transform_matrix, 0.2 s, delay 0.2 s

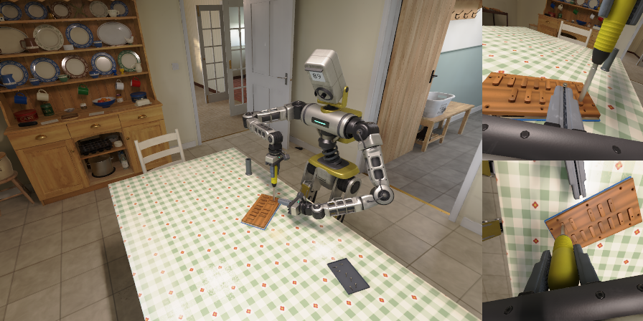R 365 -52 204, 0 0 -100, 96 28 0, 32. L 394 35 89, 30 -94 -15, -95 -31 1, 2. Base. Camera 1138 885 936, -46 -76 -47, -84 54 -5
right matrix: -0.277 0.961 -0.001 0.365 0.961 0.277 0.002 -0.052 0.003 0.000 -1.000 0.204; gripper: 0.032
left matrix: 0.056 -0.951 0.305 0.394 -0.137 -0.310 -0.941 0.035 0.989 0.011 -0.148 0.089; gripper: 0.002
base: 0.000 0.000 0.000

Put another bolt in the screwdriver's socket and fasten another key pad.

right matrix: -0.277 0.961 0.000 0.366 0.961 0.277 0.009 -0.048 0.008 0.003 -1.000 0.234; gripper: 0.000
left matrix: 0.057 -0.951 0.304 0.394 -0.137 -0.309 -0.941 0.035 0.989 0.012 -0.148 0.089; gripper: 0.000
